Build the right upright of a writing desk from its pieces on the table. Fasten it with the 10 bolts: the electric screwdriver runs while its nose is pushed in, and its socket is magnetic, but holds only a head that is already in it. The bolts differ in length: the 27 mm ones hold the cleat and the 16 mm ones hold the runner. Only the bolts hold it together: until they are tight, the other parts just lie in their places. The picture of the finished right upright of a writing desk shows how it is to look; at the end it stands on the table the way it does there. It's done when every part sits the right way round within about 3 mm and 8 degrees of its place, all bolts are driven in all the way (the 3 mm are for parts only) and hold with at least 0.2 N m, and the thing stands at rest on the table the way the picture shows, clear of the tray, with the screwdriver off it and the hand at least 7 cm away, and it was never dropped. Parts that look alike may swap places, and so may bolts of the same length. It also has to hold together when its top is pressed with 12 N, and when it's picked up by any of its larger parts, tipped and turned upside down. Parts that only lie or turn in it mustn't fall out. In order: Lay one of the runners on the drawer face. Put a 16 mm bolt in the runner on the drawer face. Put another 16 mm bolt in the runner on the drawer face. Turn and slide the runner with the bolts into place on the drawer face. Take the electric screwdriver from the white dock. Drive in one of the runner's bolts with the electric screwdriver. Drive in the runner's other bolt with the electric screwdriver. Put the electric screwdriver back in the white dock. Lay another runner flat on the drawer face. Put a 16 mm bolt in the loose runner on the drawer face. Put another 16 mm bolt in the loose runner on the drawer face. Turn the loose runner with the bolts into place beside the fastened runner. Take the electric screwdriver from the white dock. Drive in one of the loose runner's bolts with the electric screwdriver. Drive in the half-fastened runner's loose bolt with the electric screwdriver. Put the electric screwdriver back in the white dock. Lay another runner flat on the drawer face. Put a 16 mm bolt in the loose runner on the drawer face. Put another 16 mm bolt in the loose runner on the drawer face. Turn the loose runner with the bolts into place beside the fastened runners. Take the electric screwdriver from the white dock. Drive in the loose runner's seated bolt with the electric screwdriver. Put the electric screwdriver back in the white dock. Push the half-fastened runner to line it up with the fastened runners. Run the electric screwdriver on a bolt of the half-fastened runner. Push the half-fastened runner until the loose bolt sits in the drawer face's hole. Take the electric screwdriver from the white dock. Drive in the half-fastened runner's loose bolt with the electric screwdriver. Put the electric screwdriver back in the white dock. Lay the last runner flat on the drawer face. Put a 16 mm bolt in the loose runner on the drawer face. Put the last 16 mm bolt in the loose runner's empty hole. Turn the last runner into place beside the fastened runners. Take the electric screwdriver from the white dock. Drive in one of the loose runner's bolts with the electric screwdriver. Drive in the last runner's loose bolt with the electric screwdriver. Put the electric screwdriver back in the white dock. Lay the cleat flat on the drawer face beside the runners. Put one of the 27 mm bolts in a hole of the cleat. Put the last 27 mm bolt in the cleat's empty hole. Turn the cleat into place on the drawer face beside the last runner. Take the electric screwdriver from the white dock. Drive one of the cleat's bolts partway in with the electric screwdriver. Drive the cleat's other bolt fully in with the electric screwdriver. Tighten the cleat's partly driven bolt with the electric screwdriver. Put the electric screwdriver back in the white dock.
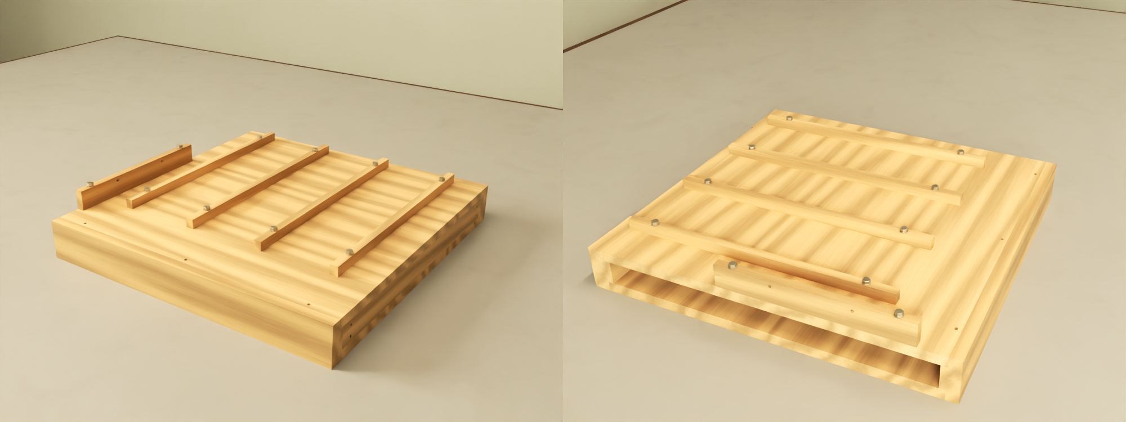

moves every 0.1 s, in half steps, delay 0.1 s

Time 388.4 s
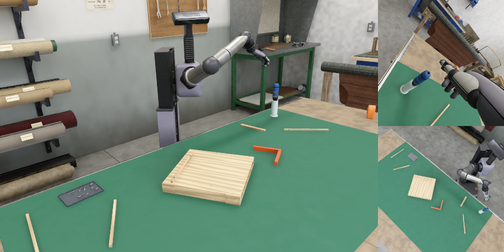C522 R600584684500600500597500523000t554581567i519568588m504570593r489566589e527568630

E451497
hold
hold
hold
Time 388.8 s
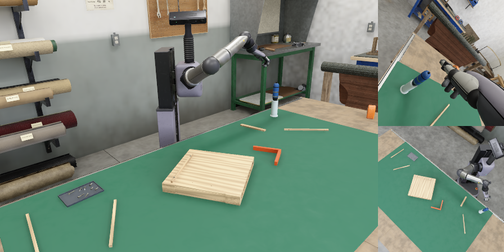C522 R600584684500600500597500523000t554581567i519568588m504570593r489566589e527568630

hold
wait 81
Rt505494504i500502505m500498499r500499500
Rt510472518i498508513m500487495r500493498
Rt499446532i495516516m500474487r501479491
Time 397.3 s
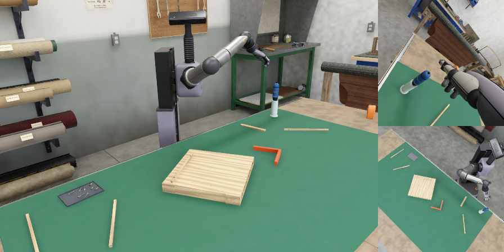C522 R600584684500600500597500523000t556578569i519569591m504569593r489566589e527568630

Rt470427533i495516510m501470477r502471477
Rt452433520i496509504m501480478r503475473
Ri498505500r502488479
Rt477479498m500499492
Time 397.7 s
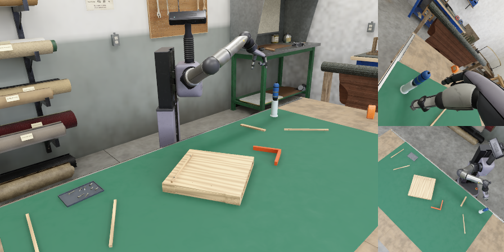C522 R600584684500600500597500523047t528503606i514587604m505538569r491535565e527568630

Rt491492498m500499495r500499495
Rt496497499r500500496
Rt498507500i499493501
Rt499511496i499488494
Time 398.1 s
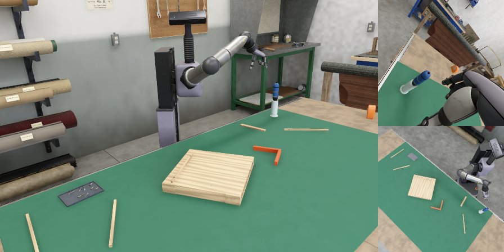C522 R600584684500600500597500523060t513490604i513588604m505537563r492534556e527568630

Rt500511494i500488491
Rt500512488i500491488
Rt500511490i501492490
Rt501512492i501490494
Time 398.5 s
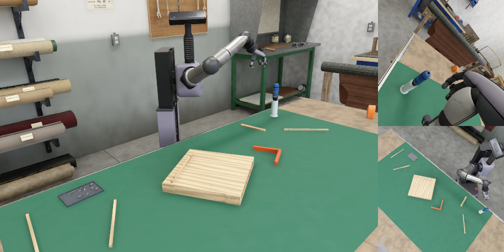C522 R600584684500600500597500523036t513506596i513572596m505537563r492534555e527568630

Rt501511496i501490497
Ri501490499
Ri500495500
Rt501506500i501495500
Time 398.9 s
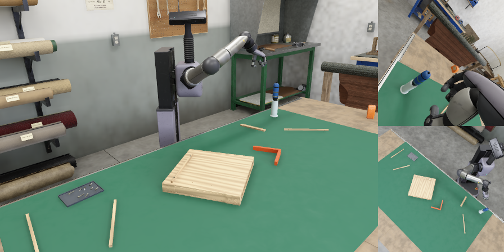C522 R600584684500600500597500523018t514518590i514559591m505537563r492534555e527568630

Rt500501500i501497499m500500499
Rt500507498i502489496m500500497r500500498
Rt501515494i503482491
Rt502519492i504481490m500500497r500500498
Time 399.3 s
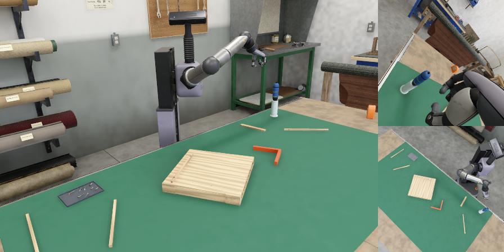C522 R600584684500600500597500523008t514523589i516552589m505537561r492534554e527568630

Rt500496502i498507504m500500502r500500502
Rt500491504
Rm500500502
Rm500500501
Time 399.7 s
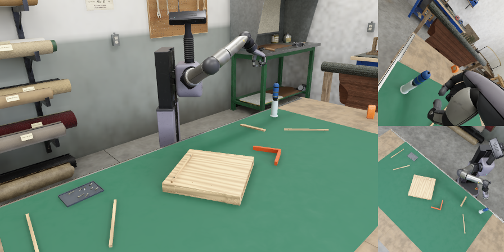C522 R600584684500600500597500523006t515526589i515552591m505537562r492534555e527568630

hold
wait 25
R492504492500502500500
R474512472500508500500
R450522448500516500500
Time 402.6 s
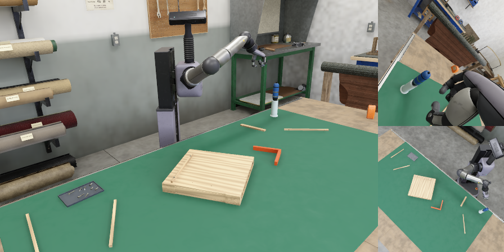C522 R600584683500600500597500523010t515523590i515555592m505537562r492534556e526569630

R428530426500522500500
R414536410500526500500
R406542402500528500500
R406544398500530500500
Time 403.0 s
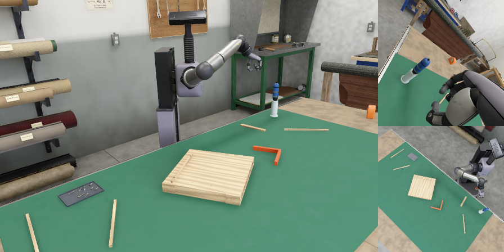C522 R590589673500600500599500513010t515523590i515555592m505537562r492534556e516575623

R406546400500530502500
R408546400500534502500
R408548402500540502500
R408548400498550502500
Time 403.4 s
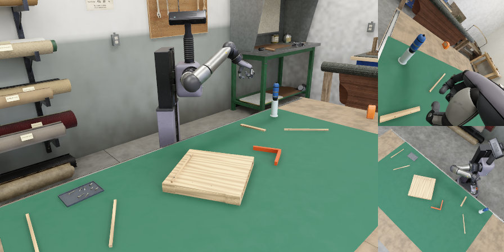C522 R576596657501600501600499496010t515523590i515555592m505537562r492534556e500589618

R408546400498558502500
R408544400498564502500
R408544400500566502500e420580528
R408546400500568502500
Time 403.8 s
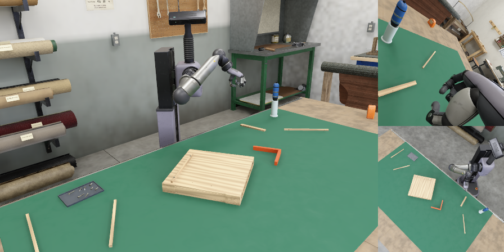C522 R561603641501600500595499468010t515523590i515555592m505537562r492534556e486605619

R406546400500568502500e404550544
R406546400500570502500e396526550
R408542404498572502500e390498554
R412540410498576502500e398478554
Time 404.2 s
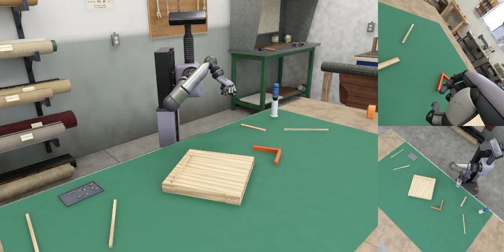C522 R547611625501600501577500436010t515523590i515555592m505537562r492534556e472615626

R418534414498576502500e412466548
R424532418498576502500
R428532418498576502500
R430532420498576502500e466478524
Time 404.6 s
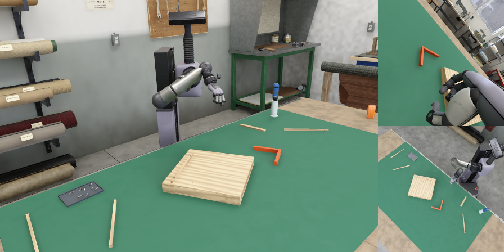C522 R534617611500600501545501411010t515523590i515555592m505537562r492534556e457611634

R430534420498578502500e468468520
R430534420498576500500
R428534420498576500500
R430532422498576500500e490464504
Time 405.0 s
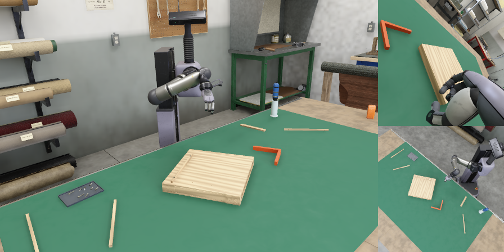C522 R522623598500600501505501400010t515523590i515555592m505537562r492534556e452607637

R432532426498576502500e496448498
R436530430498576502500e502434492
R440528434498576502500e512432486
R442526436498576500500e520434482
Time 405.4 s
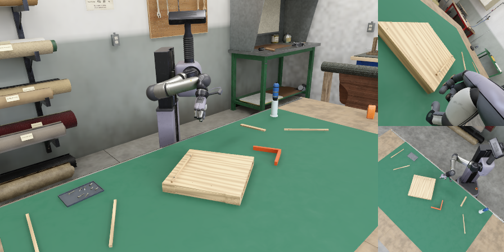C522 R511628585500600501464501407010t515523590i515555592m505537562r492534556e451601637

R444526438498576500500e528438478
R444528438500576502500e536450474
R442528438500576502500e544462472
R444526436498576502500e548474468
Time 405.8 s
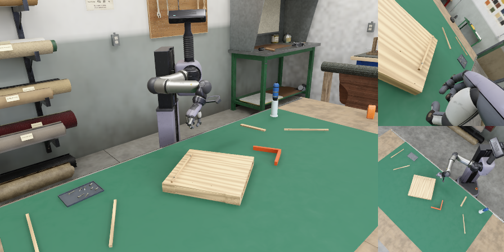C522 R502633575501600501429501429010t515523590i515555592m505537562r492534556e455591634

R442526436498576500500
R442526438498576500500
R442528438498576500500
R446526440498574502500
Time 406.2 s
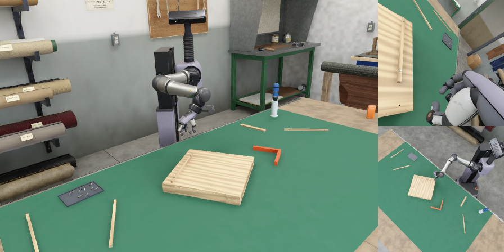C522 R493637564501600501407501464010t515523590i515555592m505537562r492534556e462588629

R448522444498570502500
R456518456500558502500
hold
R486504490498518500500
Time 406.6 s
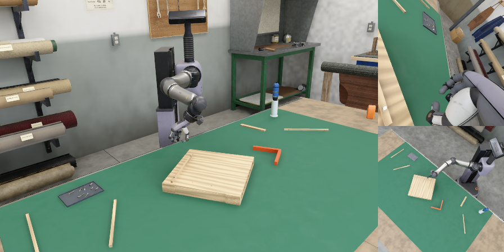C522 R484641555501600501400501502010t515523590i515555592m505537562r492534556e473591623

hold
hold
hold
hold
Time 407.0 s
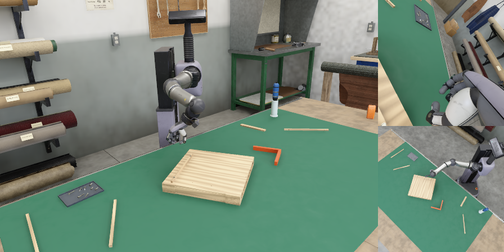C522 R482642553501600500400501510010t515523590i515555592m505537562r492534556e476592622

B499499500
B494493502
B486483506
B476472510
B469464512
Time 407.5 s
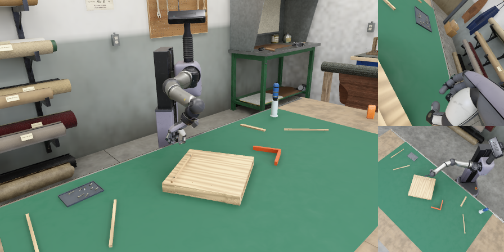C522 R481641551501600499400501509010t515523590i515555592m505537562r492534556e474592619

B464458514
B462455515
B463456515
B466460513
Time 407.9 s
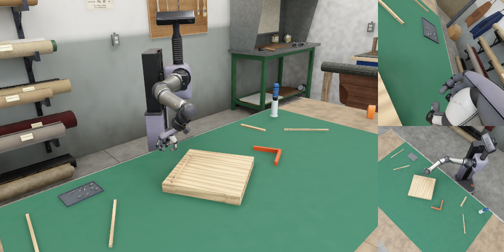C522 R471642534501600500400501505010t515523590i515555592m505537562r492534556e462592603

R504496504 B472467511
B481477508
B490488504
R506494506500500502500 B494494502
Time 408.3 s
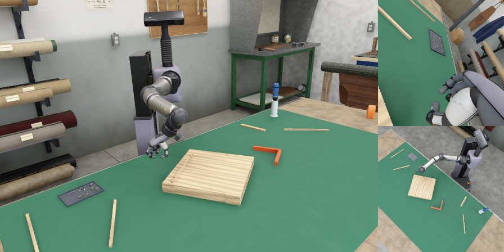C522 R463642521501600500400501502010t515523590i515555592m505537562r492534556e452592589

R504496504 B490490504
B479480508
B469470511
B462463514
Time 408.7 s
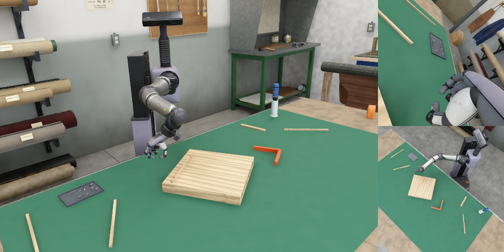C522 R462641517500600500400500500010t515523590i515555592m505537562r492534556e449592584

B458459516
R502496504 B458459516
B460461515
B465466513
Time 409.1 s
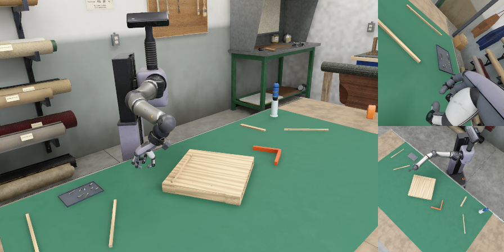C522 R451642500500600500400500496010t515523590i515555592m505537562r492534556e436592567

B473474510
B484484506
B493493503
B492494503
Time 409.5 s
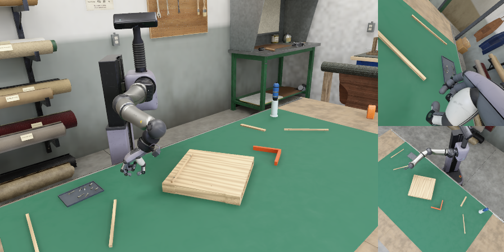C522 R445642488501600501400501493010t515523590i515555592m505537562r492534556e428592555

B483487505
B472477509
B462470512
B456465514
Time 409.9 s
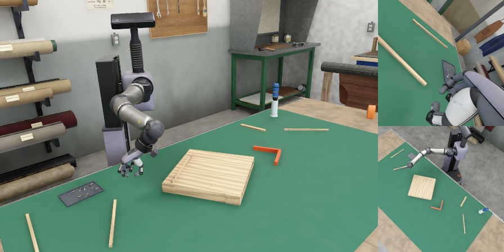C522 R442642484500600500400500491010t515523590i515555592m505537562r492534556e423592549

B454463515
B456464515
B460467513
B467473511
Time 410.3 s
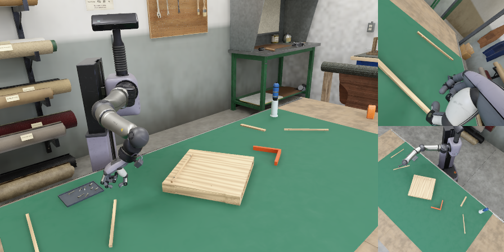C522 R431642467500600500401500487010t515523590i515555592m505537562r492534556e410592533

B477482508
B489491504
hold
hold
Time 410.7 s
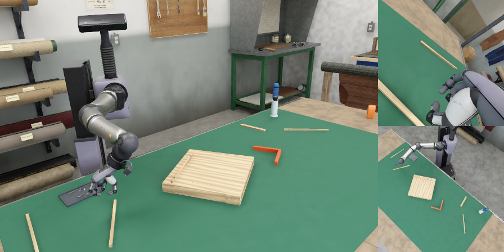C522 R425642458501600500401501484010t515523590i515555592m505537562r492534556e403592523

hold
hold
hold
hold
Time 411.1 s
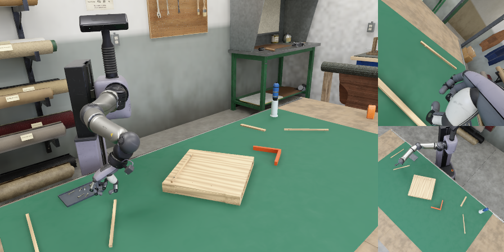C522 R426642459500600500401500484010t515523590i515555592m505537562r492534556e403592524

hold
hold
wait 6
R501502502
R502522507
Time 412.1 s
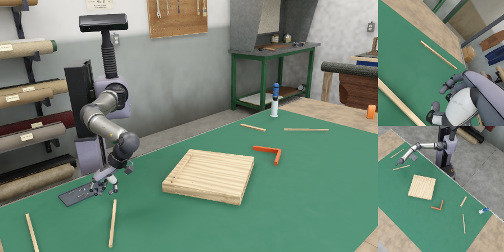C522 R426642459500600500401500484010t515523590i515555592m505537562r492534556e403592524

R506546510
R508570510
R510584511
R510580509
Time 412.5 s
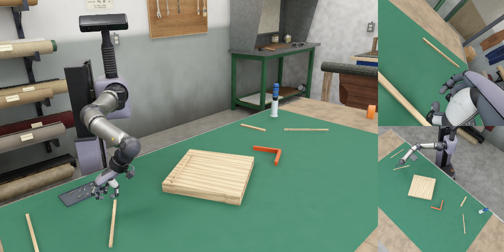C522 R426648460500600500401500484010t515523590i515555592m505537562r492534556e403593524

R508564508500498500500
R505540505
hold
hold
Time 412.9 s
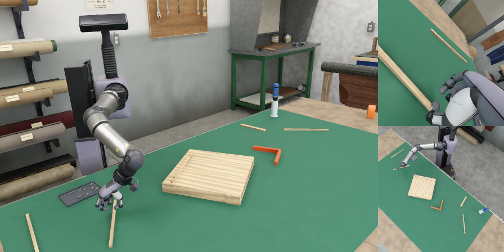C522 R428659461500600500401500484010t515523590i515555592m505537562r492534556e406595523

hold
hold
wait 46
R501480502
R503452503
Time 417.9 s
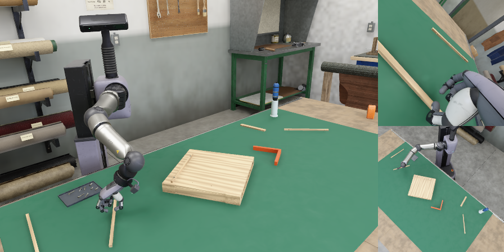C522 R428660461500600500401500483010t515523590i515555592m505537562r492534556e406595523

R507424504500492500500
R513406505500478500500
R520412509500460500500
R526434511500444500500
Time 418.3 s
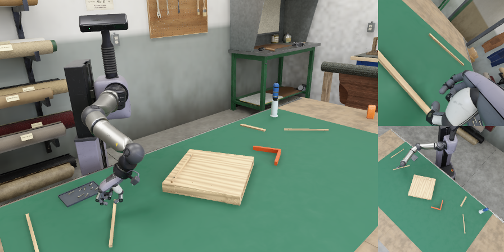C522 R429651461500600501402500480010t515523590i515555592m505537562r492534556e403593524

R531460514500434500500
R535480515498428499500
R537490516498426499500
R537496516500426500500
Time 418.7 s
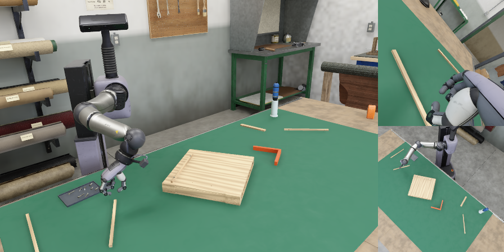C522 R433643462500600501414500449010t515523590i515555592m505537562r492534556e396590525

R538496514500426500500
R538498514500426500500
R538498514500426500500
R537500516500426500500
